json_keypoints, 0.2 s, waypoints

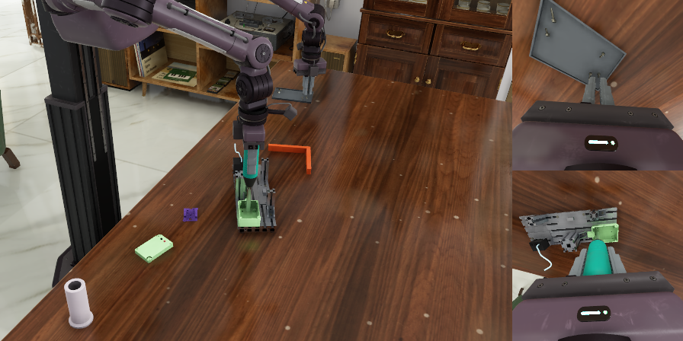R 525 -181 171, 0 0 -100, 44 -90 0, 36. L 461 585 36, 0 0 -100, 80 59 0, 8. Base. Camera 901 -1229 873, -27 79 -54, 93 35 4
{"right": {"points": [525.4, -181.0, 290.9, 512.7, -155.8, 170.9, 537.4, -206.2, 170.9]}, "left": {"points": [461.1, 584.6, 156.4, 472.6, 593.0, 36.5, 450.2, 576.5, 36.4]}, "base": [0.0, 0.0, 0.000]}

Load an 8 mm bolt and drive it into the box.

{"right": {"points": [524.8, -181.1, 286.4, 515.6, -160.2, 166.3, 535.8, -201.8, 166.4]}, "left": {"points": [461.4, 584.4, 156.5, 473.5, 593.4, 36.6, 450.2, 576.2, 36.5]}, "base": [-0.1, -0.2, 0.000]}
